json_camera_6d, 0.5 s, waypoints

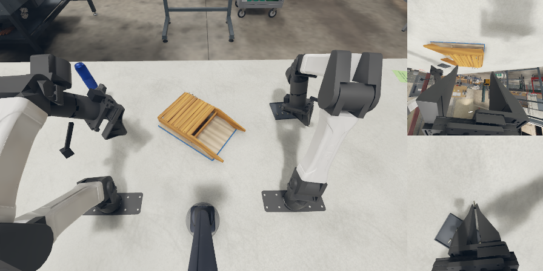R 418 -50 742, 28 70 66, -66 64 -41, 6. L -263 -30 560, 47 3 88, -67 -64 38, 70. Camera 1392, 0 -55 -84
{"right": {"position": [0.418, -0.050, 0.742], "rotation": [0.703, 0.320, -0.635, -0.656, 0.637, -0.405], "gripper": 0.006}, "left": {"position": [-0.263, -0.030, 0.560], "rotation": [-0.575, 0.768, 0.282, -0.668, -0.639, 0.382], "gripper": 0.070}}

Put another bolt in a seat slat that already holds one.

{"right": {"position": [0.241, -0.106, 0.758], "rotation": [0.771, 0.568, -0.287, -0.637, 0.689, -0.347], "gripper": 0.000}, "left": {"position": [-0.263, -0.031, 0.560], "rotation": [-0.575, 0.768, 0.282, -0.667, -0.640, 0.381], "gripper": 0.070}}
